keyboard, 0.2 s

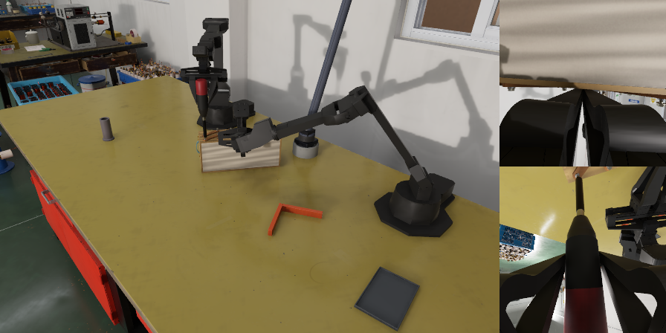R -148 395 1098, -2 66 -75, 100 -1 -3, 36. L -28 529 1125, -7 31 95, -100 1 -7, 0. Camera 664, 0 50 86, 100 -1 0

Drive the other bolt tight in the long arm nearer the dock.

R> a1 f1 x10
